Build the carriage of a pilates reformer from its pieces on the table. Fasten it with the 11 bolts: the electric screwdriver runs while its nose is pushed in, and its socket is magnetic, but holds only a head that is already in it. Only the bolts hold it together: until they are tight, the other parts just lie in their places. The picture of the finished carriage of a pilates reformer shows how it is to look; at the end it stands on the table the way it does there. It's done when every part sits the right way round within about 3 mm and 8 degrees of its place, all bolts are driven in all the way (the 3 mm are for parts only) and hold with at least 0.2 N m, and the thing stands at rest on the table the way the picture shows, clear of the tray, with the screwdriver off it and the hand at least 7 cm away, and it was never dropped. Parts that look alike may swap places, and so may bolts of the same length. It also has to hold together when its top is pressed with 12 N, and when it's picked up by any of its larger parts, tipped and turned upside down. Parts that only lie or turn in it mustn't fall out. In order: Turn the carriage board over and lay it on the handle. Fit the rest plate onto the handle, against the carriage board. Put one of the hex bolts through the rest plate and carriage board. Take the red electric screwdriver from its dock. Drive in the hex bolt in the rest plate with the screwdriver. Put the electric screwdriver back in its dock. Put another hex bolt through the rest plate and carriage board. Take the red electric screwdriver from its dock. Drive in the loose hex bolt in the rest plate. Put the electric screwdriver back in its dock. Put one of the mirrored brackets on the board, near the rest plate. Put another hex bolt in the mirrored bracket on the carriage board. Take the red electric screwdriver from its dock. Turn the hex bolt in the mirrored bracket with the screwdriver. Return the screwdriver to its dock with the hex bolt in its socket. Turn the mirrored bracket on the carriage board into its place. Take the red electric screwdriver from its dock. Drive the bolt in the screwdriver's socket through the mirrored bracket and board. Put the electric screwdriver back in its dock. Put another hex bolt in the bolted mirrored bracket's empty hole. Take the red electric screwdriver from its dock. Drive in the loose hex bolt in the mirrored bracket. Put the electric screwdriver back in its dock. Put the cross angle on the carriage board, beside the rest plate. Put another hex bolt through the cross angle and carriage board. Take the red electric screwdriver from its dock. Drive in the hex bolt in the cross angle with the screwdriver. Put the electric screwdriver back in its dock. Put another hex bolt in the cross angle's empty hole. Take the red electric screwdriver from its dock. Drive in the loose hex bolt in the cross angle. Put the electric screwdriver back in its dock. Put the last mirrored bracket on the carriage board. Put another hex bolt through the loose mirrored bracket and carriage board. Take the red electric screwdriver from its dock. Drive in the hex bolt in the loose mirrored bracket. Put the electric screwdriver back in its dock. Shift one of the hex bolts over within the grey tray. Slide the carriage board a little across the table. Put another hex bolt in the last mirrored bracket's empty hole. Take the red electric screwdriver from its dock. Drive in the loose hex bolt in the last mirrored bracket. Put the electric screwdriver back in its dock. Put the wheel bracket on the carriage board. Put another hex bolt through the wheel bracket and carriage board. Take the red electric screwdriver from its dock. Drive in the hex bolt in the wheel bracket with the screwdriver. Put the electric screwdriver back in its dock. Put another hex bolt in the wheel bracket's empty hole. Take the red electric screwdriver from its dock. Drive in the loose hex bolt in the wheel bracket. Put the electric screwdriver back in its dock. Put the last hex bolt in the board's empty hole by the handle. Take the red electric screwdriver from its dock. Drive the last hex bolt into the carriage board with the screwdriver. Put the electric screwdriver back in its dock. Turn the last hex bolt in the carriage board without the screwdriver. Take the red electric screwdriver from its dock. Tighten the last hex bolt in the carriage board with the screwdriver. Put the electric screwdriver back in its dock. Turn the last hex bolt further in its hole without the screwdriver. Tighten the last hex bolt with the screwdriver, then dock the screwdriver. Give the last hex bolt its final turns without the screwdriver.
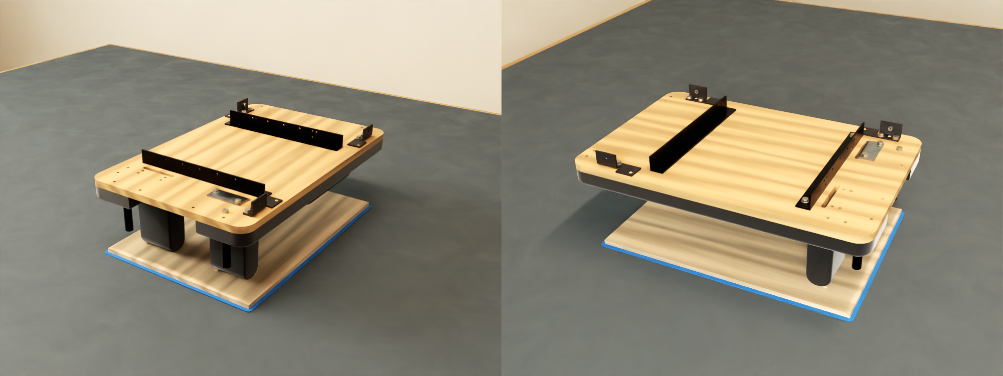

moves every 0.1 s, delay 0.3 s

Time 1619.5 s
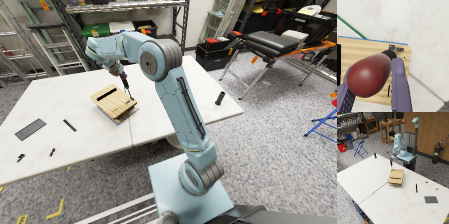C552 R440595394518589543592500462036e496537326

hold
hold
hold
hold
hold
